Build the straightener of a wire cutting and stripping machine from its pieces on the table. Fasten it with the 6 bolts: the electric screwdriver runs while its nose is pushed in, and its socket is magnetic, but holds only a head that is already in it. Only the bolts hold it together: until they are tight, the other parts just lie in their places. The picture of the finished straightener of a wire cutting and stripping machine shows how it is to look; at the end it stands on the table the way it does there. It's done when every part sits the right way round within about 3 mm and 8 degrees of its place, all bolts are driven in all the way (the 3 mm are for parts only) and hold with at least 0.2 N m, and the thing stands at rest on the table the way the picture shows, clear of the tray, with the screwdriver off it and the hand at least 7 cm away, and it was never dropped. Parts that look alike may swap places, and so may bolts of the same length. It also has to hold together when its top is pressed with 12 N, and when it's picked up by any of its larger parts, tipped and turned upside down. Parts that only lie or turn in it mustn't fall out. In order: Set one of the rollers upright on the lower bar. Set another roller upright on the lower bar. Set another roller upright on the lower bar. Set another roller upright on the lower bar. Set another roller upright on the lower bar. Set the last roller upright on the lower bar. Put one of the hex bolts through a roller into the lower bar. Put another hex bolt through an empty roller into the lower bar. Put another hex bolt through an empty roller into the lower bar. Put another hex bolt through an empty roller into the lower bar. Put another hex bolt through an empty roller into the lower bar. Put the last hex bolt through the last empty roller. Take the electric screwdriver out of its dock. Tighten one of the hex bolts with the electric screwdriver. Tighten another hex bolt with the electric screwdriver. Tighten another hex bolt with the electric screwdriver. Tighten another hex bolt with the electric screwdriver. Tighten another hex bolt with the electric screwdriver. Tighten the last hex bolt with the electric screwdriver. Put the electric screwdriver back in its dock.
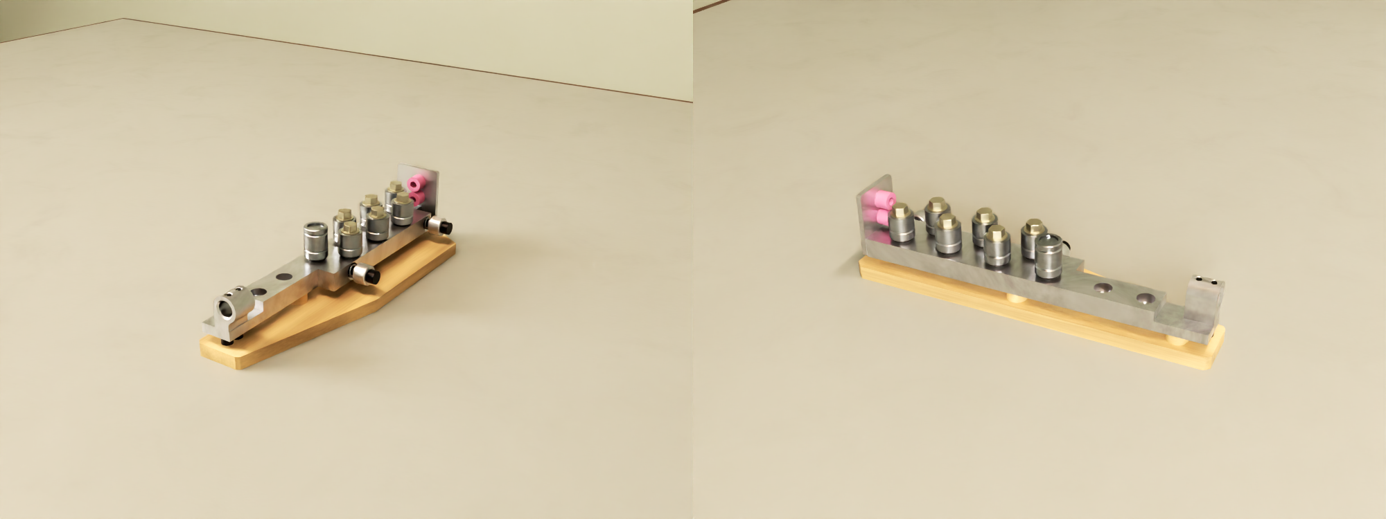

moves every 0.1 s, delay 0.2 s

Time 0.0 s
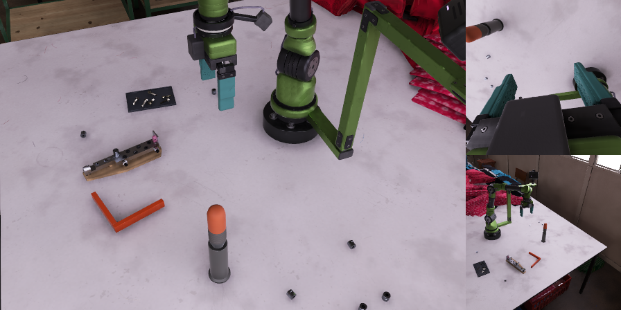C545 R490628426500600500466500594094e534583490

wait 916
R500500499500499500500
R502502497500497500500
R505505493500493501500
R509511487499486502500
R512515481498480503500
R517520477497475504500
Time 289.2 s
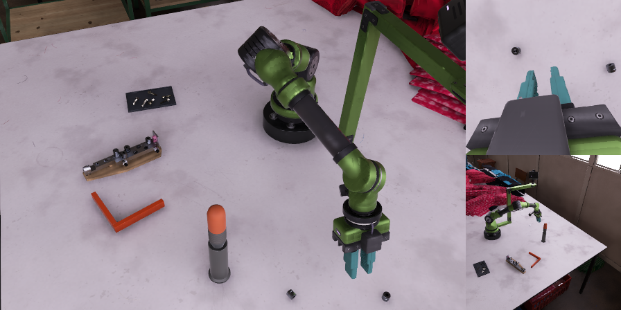C545 R562699368510596474406500466024e513617442

R515510495497494498500
R507514498499497499500
R502513500
R500509501
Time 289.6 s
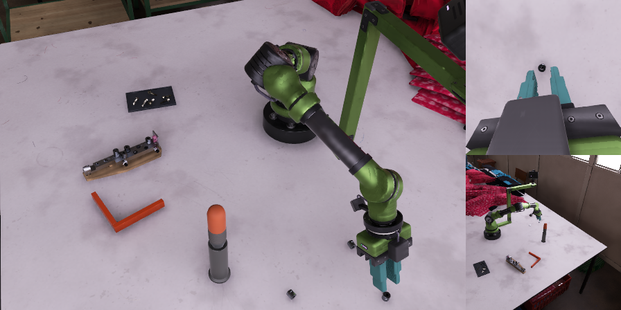C545 R574702363518593468413500451024e516622437

R500505501
hold
hold
hold
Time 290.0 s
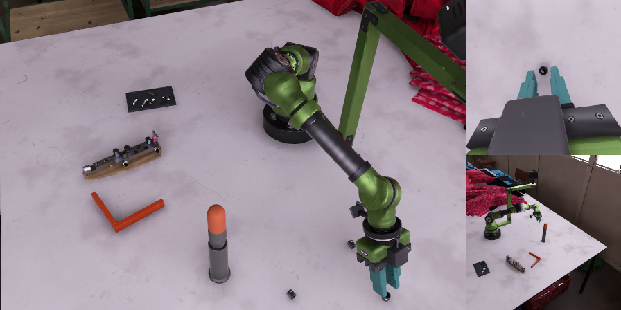C545 R575706363518593468413500450024e516624436

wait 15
R500503500
R500507500
R500511500
R501512500499499500500
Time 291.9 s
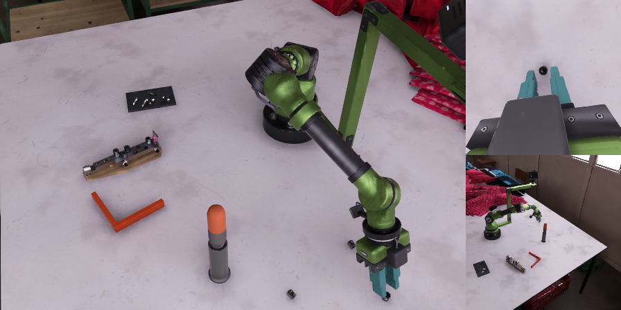C545 R574707363518593468413500451024e516624436

R500510500
R500506500500500500500
R500503500
Re498504499
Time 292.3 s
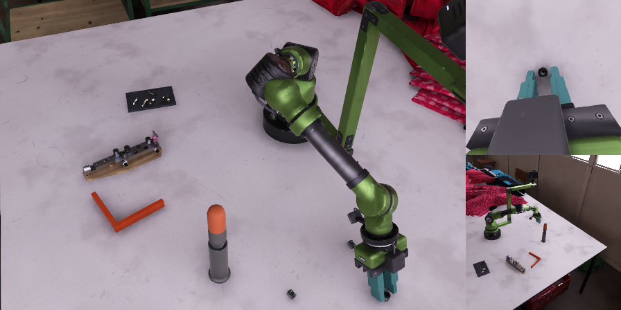C545 R575712363519593467413500450024e517626435

hold
R500499500500500500497
hold
hold
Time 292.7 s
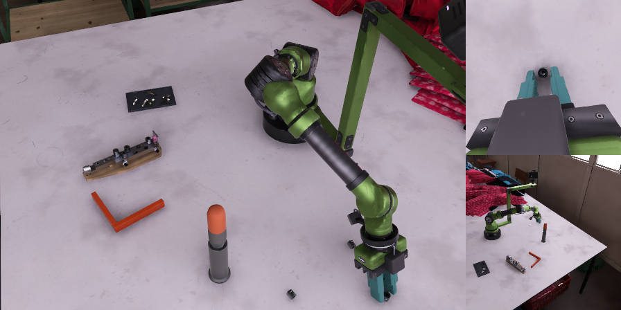C545 R575712363519593468413500450024e516627435

hold
hold
R499500500500500500497
hold
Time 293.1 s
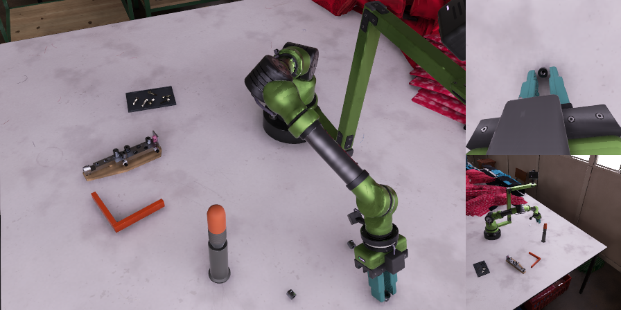C545 R575712363519593468413500450021e516627435

R500500500500500500497
hold
R500501500500500500497
hold
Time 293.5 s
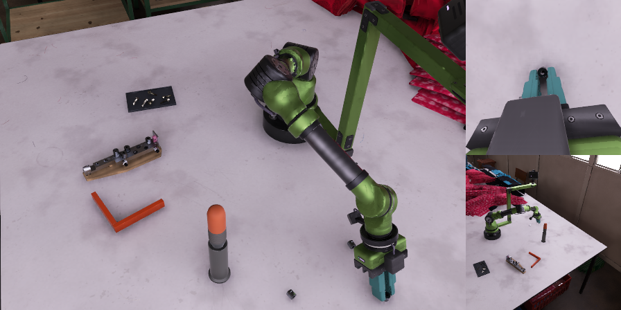C545 R574712363519593468413500450015e516627435

R500500500500500500497
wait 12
R500498500
R500494500
R500488500
R499483500
R499480503501502501500
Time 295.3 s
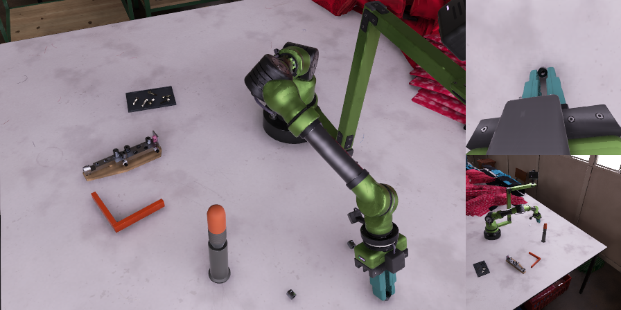C545 R575711363519593468413500450014e516627435

R498479509503504501500
R494481518505508502500
R489482526508513504500
R485483533511517505500
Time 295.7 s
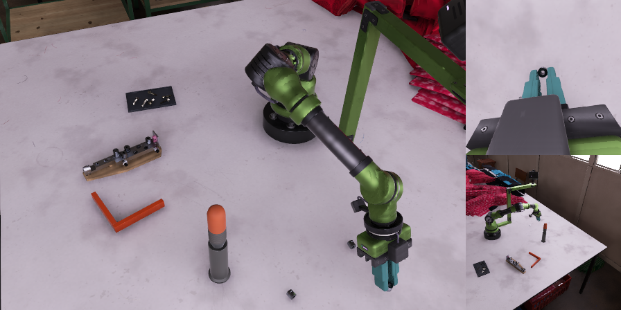C545 R574702365517594469412500453014e516621438

R480483537514520505500e500479517
R475484539516522504500
R472486540516523503500
R470488539517524501500
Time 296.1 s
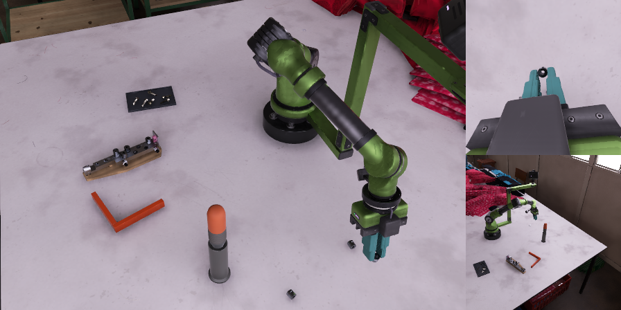C545 R568695379505598481403500475014e517611445

R470490537518525500500e487491516
R470494535518526498500
R470497532518525497500
R470498527518525495500
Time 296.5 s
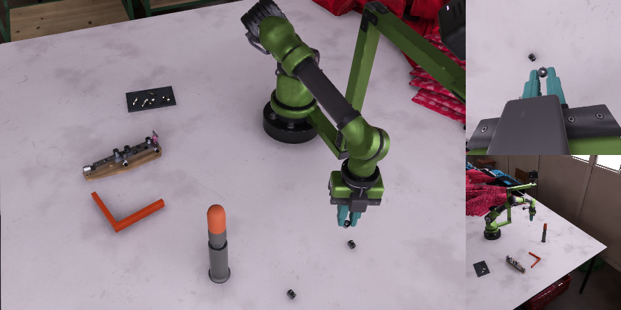C545 R556689396501600505401501511014e514605453

R471498523517526493500
R472499518516526492500
R473500514515525491500e474512509
R474501509514524489500
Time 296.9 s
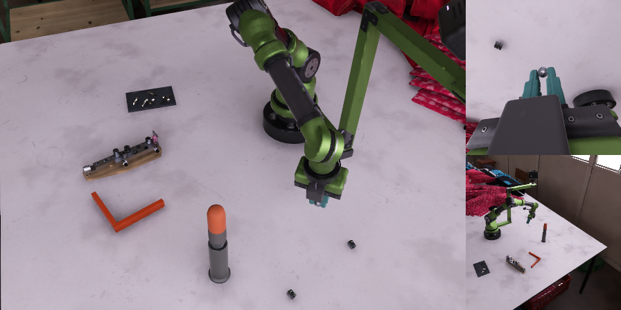C545 R543688408516595527412501547014e506604459

R475501504513525487500
R475503499511525487500
R475505495510525486500
R475508491509525485500
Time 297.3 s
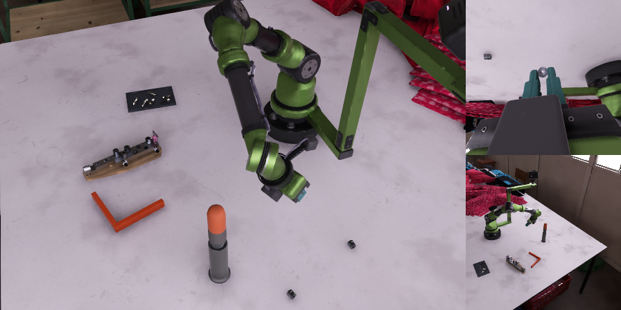C545 R532688412543583535436501577014e495610463

R476510487507525484500
R479513484505524484500
R481516481503524484500e475535509
R484518478502524484500
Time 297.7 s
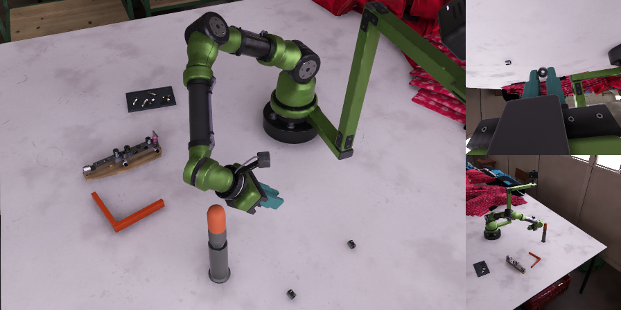C545 R521691409572566523470500595014e484621466

R486518477501522485500
R490517481500518488500
R494516486499514491500
R497515492499508495500
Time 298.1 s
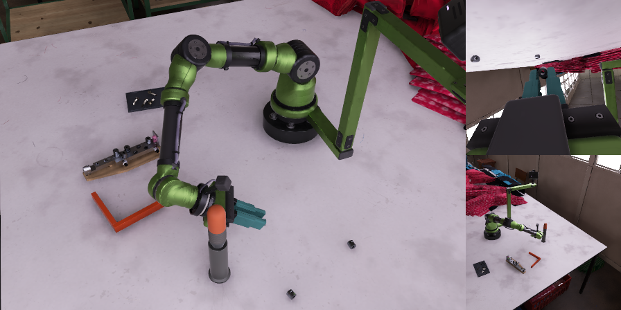C545 R513699399590543493508500600014e473639470

R498515497
R499512499
R500509500500500500500
R501505500
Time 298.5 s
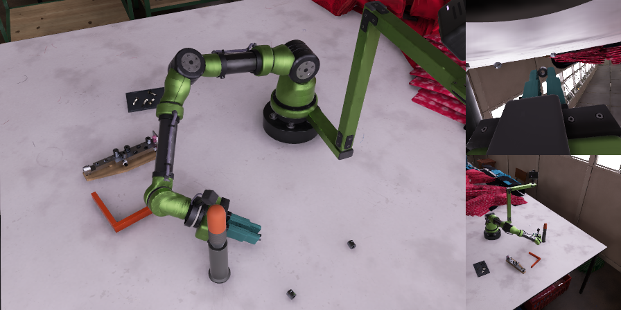C545 R511705396591537484518500598014e472644471

hold
hold
hold
hold
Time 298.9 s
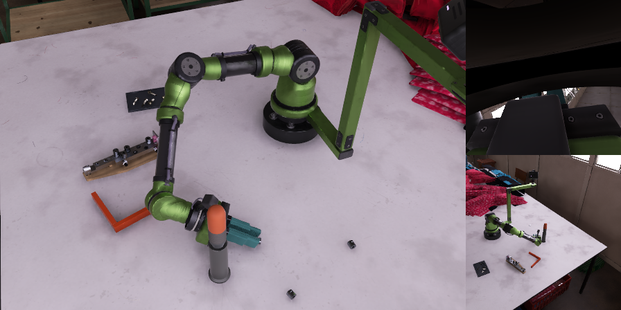C545 R511708396591537484518500598014e472646470

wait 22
R500501500
R500503500
R500505500500500499500
R500506500
R500504500
R500502500500500500509
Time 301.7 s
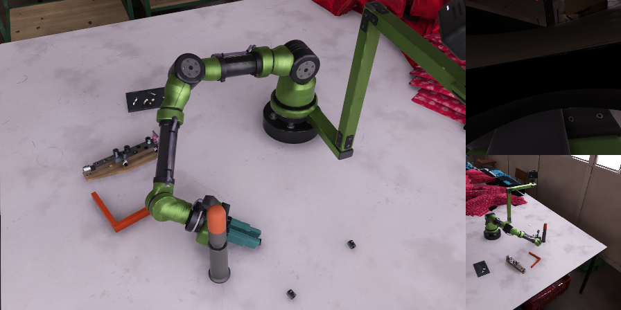C545 R511709396592536484518500598014e472647470

hold
hold
hold
hold
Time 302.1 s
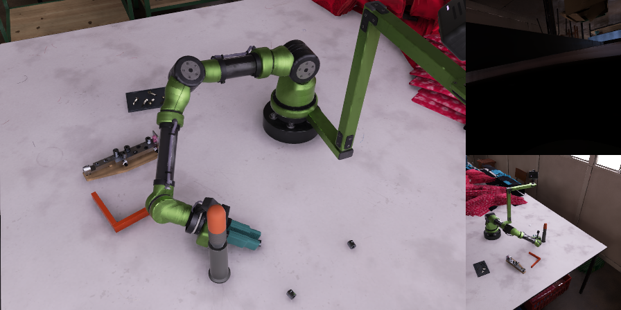C545 R511710396592536484518500598014e472648470

hold
hold
hold
hold
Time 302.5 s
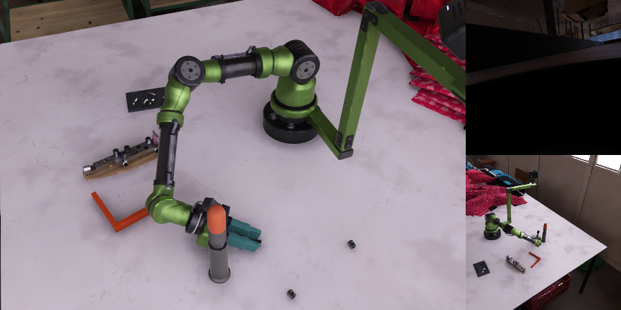C545 R511710396592536484518500598023e472648470

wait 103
R500498500
R500495500
R500491501500500501500
R500490501500500503500
R500492500501500508500
R500495500502500513500
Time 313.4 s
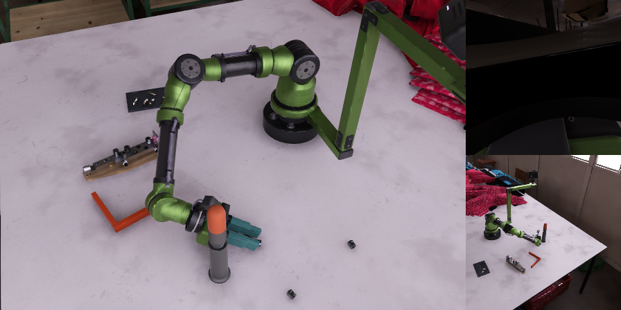C545 R511708396592537484518500598023e472646470

R501497500503500519500e511466500
R502498499504500524500
R502498499504500527500
R501498500504500528500
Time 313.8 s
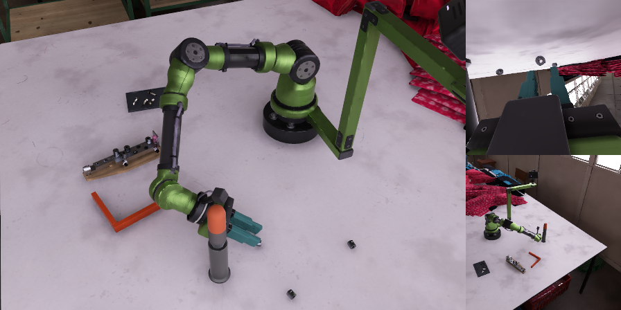C545 R512706396583554485518500598023e475635471

R501498500505500529500
R502498499505500529500
R502498499504500528500
R501499500504500528500
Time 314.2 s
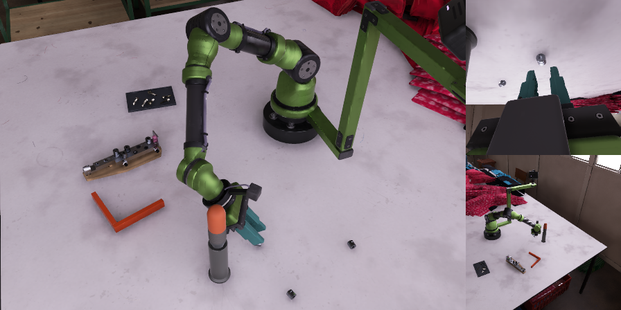C545 R512705396554584490518500598023e488615467

R501499500505500528500
R501498500504501527500
R502499500503501522500
R501500500503500516500
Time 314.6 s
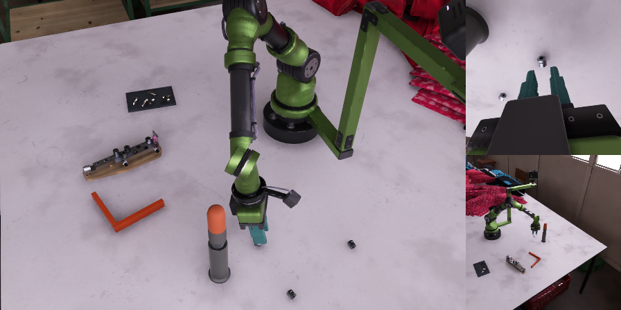C545 R513704396514599498517500598023e508602460

R501504500502500510500
R501508500501500505500
R500509500500500502500
R500506500500500501500
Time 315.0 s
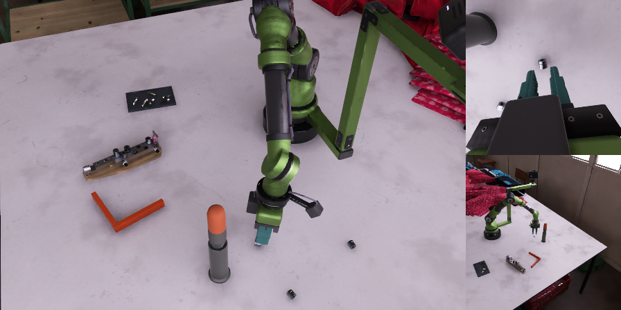C545 R514705396489599502518500598023e519600456

hold
R500501499
hold
R500500500
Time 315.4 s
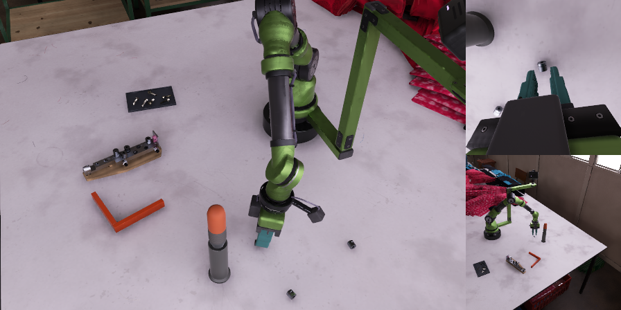C545 R514707396487599502518500598023e520601454

hold
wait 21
R500501500e496501500
R500504500
R500508501500499500500
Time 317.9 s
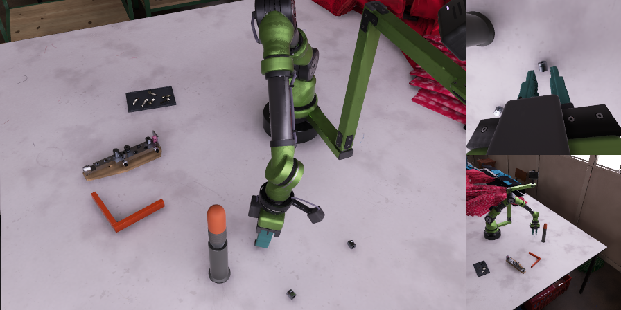C545 R514707395487599502518500598023e520601454

R499511500
R500511499
R501508499
R501505500
